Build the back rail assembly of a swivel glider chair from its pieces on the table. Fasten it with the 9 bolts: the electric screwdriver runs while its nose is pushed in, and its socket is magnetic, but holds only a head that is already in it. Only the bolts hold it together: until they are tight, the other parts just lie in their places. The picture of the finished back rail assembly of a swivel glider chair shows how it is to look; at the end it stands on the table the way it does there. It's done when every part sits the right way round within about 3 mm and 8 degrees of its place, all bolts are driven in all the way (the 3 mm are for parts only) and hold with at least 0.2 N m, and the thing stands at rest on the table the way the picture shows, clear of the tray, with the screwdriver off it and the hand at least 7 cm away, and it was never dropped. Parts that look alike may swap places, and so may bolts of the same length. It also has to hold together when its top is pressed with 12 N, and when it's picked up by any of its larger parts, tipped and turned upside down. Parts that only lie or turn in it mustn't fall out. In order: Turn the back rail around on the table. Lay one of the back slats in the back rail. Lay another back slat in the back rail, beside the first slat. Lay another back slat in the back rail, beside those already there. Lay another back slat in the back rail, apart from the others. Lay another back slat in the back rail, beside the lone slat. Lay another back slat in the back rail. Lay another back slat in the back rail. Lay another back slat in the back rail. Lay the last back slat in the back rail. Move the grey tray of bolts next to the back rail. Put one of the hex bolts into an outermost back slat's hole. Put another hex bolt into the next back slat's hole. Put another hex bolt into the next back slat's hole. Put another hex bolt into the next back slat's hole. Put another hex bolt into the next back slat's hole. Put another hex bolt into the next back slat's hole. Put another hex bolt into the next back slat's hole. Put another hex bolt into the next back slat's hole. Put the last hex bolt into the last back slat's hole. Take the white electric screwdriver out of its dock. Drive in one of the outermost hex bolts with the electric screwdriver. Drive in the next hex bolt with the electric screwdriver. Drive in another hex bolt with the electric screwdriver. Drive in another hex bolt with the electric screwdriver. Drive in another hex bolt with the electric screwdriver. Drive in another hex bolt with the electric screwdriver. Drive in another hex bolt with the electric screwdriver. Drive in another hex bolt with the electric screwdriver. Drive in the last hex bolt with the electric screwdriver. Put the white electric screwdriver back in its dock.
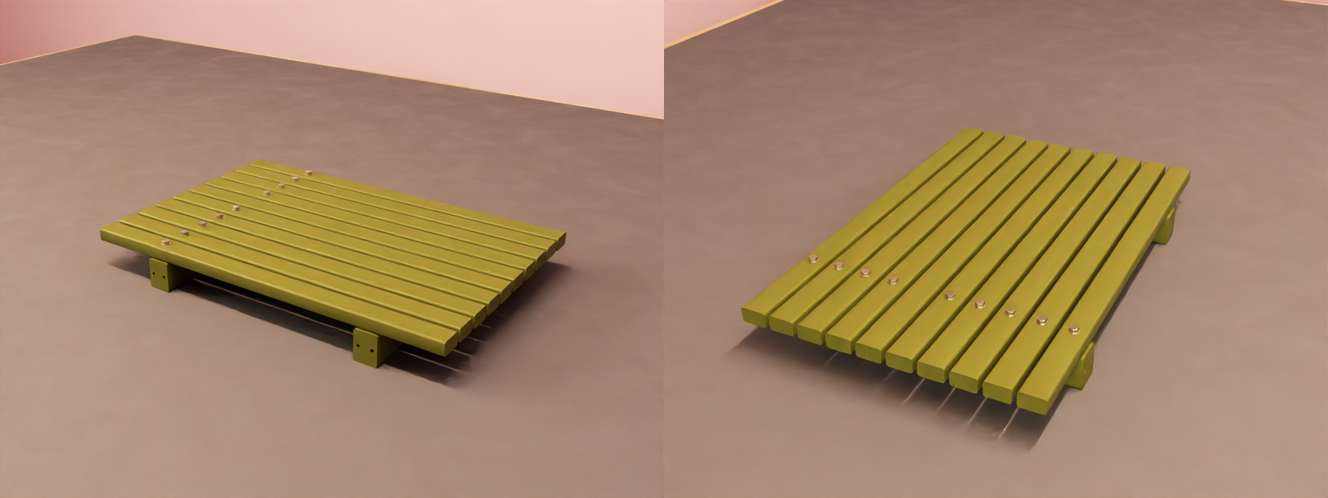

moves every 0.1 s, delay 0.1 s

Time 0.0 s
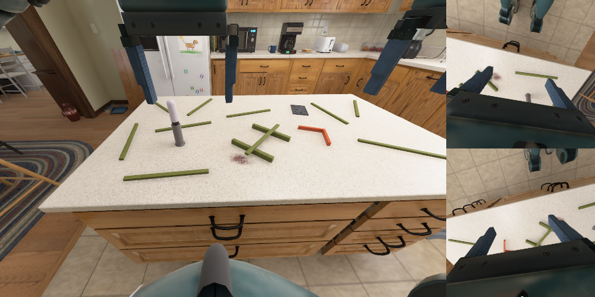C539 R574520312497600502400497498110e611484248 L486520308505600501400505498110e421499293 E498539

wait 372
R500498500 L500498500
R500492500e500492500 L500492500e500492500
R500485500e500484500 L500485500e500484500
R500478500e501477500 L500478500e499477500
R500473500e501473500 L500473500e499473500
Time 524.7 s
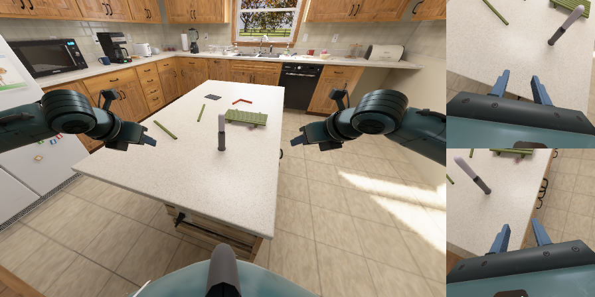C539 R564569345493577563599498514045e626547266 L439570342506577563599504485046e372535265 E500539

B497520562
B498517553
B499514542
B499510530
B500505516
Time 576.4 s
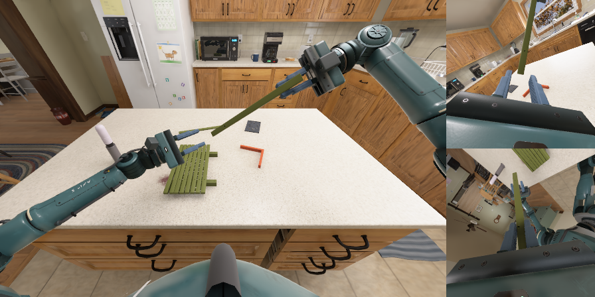C539 R535531343413545482546566440017e607540291 L482570353583488555547568444036e386579267 E500539

R500500500500500501500 L523499512500501499500
L516499509
L510499507
L505499504
hold
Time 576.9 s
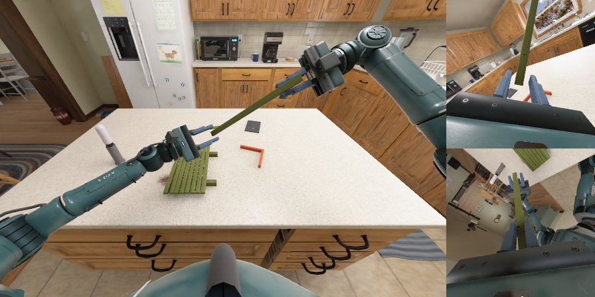C539 R535531343412544482546566440017e607540291 L493569359583487554547568444036e394579276 E500539

hold
L500500500500500500481
hold
hold
hold
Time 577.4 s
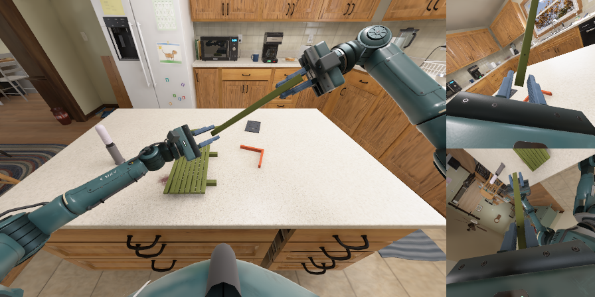C539 R535531343412544482546566440017e607540291 L493569359583487554547568444025e394579277 E500539

L501500500500500500491
L501500500500500500491
L500500500500500500491
L500500500
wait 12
R500499500500500500527
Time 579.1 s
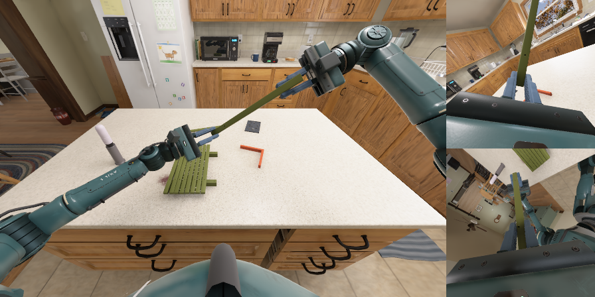C539 R535531343412545482546566440017e607540291 L493569359583487554547568444017e395579277 E500539

R502499500
R506497501500500500523
R513494502
R520491503 L500500500499499500500
R526491504502500498500 L500502499498498500500
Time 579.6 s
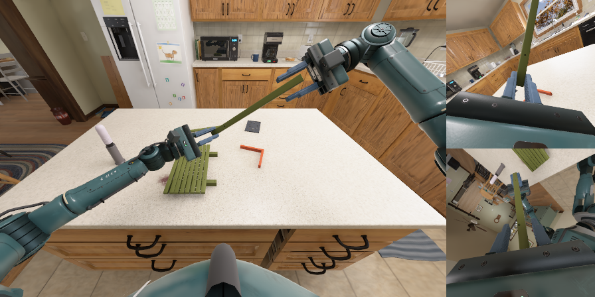C539 R538529344412545481546566440045e607539291 L494569359583487554547568444017e394579277 E500539

R527495503505499496500 L499504499495495499500
R525502502508498492500 L498507498491492499500
R519512500512497488500 L498510496488489499500
R512521498517496485500 L498515496484485498500
R508528497520496482500e514499487 L498516495482483498500e494477509
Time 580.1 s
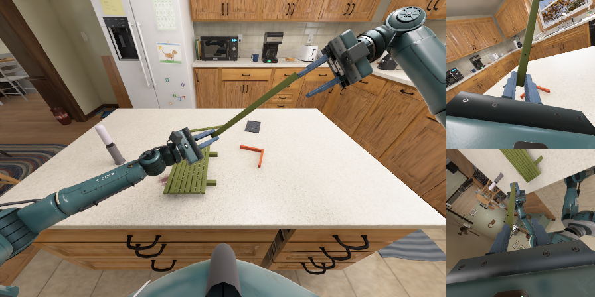C539 R551529345418556485555567449045e608535290 L493572358576493564554560442017e391574277 E500539

R507530497521496481500 L497518494481483498500
R507529496521496481500 L497519493481483498500
R507530497521496481500 L496519493481482498500
R508528498521496481500 L496518492481482499500
R508527498521496481500 L496518491482483499500
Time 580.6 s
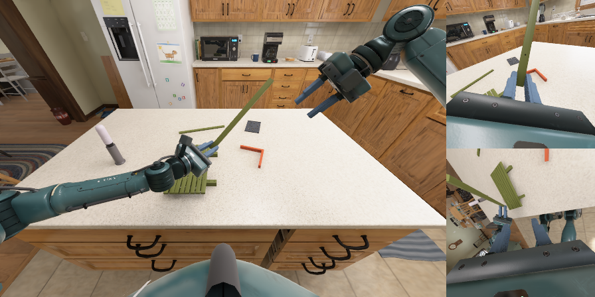C539 R556545345443582507579557479045e616537282 L491582353552517584575538446017e391567282 E500539

R507526498521496481500 L497518491482483498500
R507527498521496481500 L497518491482482498500
R506528498520496481500 L497518490481482498500
R505527498520496481500e511503482 L497519489481482498500
R504524498520496483500 L496519489482482498500
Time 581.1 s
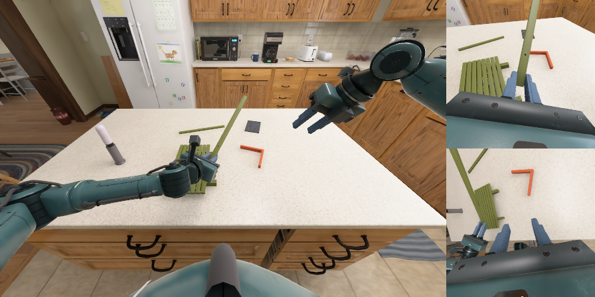C539 R561559345473588538596528503045e623540273 L490592347525547585591518464017e400569289 E500539

R504520499517496485500 L497519489482483498500
R504517500514497487500 L497521489482483498500
R503511500510498491500 L497519490482483498500
R503507499506499495500 L497519489483484499500
L498519490486487499500
